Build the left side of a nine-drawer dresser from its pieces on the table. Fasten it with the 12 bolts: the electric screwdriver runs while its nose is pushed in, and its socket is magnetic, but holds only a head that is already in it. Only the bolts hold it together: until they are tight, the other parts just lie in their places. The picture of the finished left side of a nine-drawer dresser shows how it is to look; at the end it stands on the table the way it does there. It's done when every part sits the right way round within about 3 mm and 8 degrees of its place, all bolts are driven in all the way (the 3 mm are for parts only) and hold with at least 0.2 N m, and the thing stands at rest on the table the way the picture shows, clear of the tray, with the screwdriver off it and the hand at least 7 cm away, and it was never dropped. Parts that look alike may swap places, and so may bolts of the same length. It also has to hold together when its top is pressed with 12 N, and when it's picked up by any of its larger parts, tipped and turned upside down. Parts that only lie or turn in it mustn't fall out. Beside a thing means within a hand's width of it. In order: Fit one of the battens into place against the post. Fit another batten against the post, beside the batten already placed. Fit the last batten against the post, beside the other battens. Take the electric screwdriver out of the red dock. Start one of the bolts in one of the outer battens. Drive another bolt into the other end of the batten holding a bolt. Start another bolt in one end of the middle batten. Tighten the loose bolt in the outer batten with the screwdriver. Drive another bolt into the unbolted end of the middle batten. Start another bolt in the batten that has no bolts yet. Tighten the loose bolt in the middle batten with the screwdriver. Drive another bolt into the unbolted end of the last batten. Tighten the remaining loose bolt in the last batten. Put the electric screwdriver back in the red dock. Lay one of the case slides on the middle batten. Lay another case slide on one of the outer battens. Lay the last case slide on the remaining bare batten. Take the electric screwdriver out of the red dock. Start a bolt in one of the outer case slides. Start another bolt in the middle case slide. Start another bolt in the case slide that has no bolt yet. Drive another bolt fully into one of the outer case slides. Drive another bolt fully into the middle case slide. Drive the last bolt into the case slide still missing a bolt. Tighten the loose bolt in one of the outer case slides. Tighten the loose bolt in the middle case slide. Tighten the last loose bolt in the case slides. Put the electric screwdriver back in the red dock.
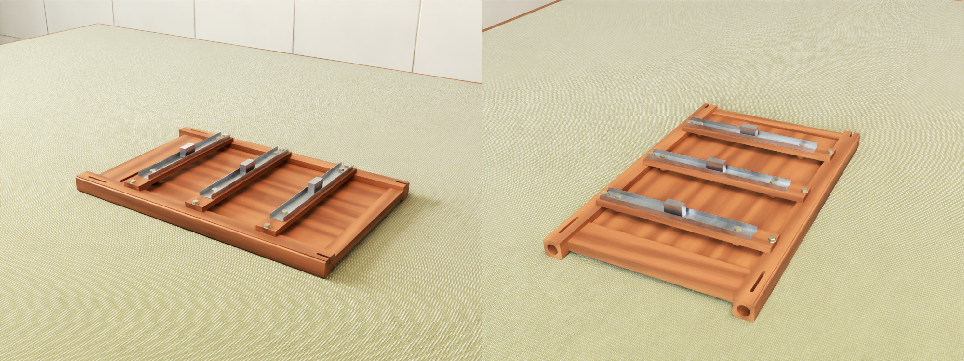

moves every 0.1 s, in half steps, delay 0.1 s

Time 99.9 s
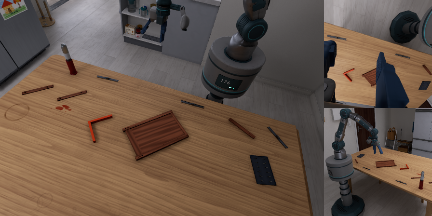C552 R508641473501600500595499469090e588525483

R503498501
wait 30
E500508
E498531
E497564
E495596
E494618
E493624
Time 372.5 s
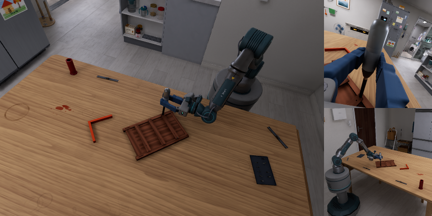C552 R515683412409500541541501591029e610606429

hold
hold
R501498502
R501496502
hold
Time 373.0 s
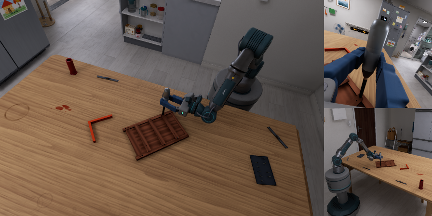C552 R515683412409500541541501591029e610606429

hold
hold
hold
hold
hold
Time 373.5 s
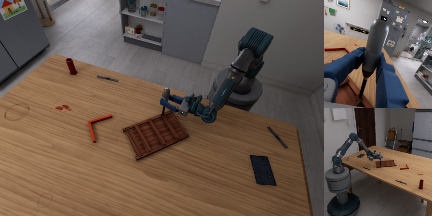C552 R515683412409500541541501591029e610606429

hold
hold
hold
hold
hold
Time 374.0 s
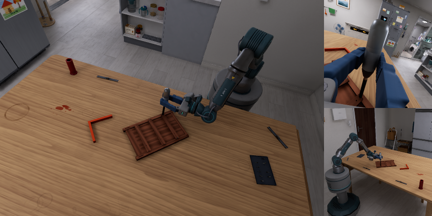C552 R515683412409500541541501591029e610606429

hold
hold
hold
hold
hold
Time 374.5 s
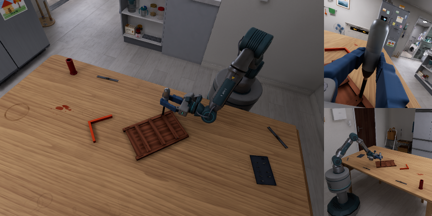C552 R515683412409500541541501591029e610606429

hold
hold
hold
hold
hold
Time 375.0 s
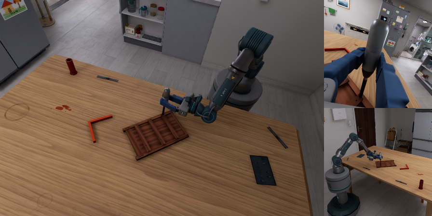C552 R515683412409500541541501591029e610606429

hold
hold
hold
hold
hold
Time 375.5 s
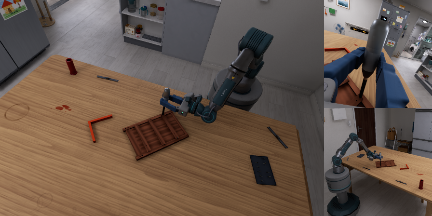C552 R515683412409500541541501591029e610606429

hold
hold
hold
hold
hold
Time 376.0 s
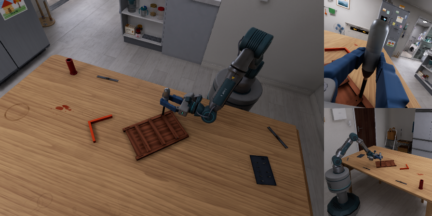C552 R515683412409500541541501591029e610606429

hold
hold
R504502503
R504504503
R504504503
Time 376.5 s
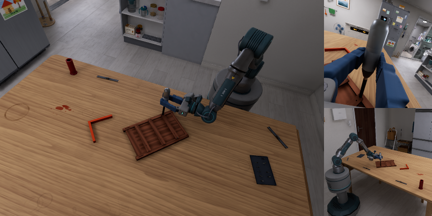C552 R515683413409500541541501591029e610606429

R503504501
hold
hold
hold
hold
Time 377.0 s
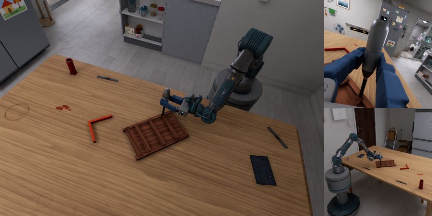C552 R515684413409500541541501591029e610607428

hold
R503502501
hold
hold
hold
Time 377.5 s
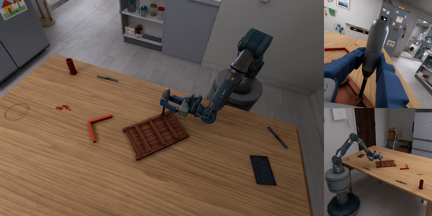C552 R515684412409500541541501591029e610607428

hold
R503502501
hold
hold
R503502501
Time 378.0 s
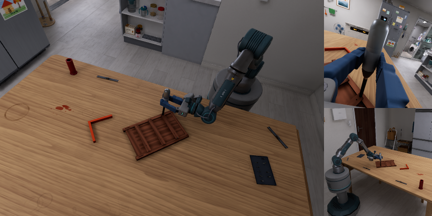C552 R515684412409500541541501591029e610607428

hold
hold
hold
R501502502
hold
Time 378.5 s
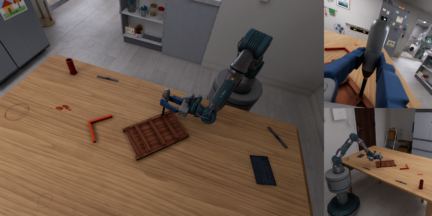C552 R515684412409500541541501591029e610607428

hold
hold
R504500503
R503498503
R503496501
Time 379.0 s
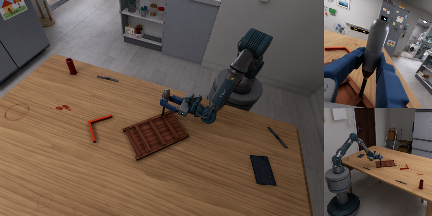C552 R515684413409500541541501591029e610607428

R503494501
hold
hold
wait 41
R499498503499500498500
R495498504497500495500
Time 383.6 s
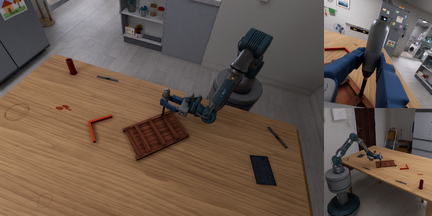C552 R515684412409500541541501591029e610607428

R489500510494500487500
R480504514491500480500
R471508518489500472500
R467512518487500468500
R465516519487500468500
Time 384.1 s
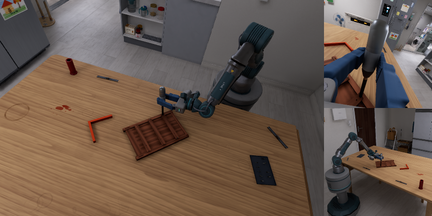C552 R510685415410518541542501591029e611602434

R465518519486500467500
R466512518488500470500
R472498515490498478500
R487482506494498487500
R510468493494498492500
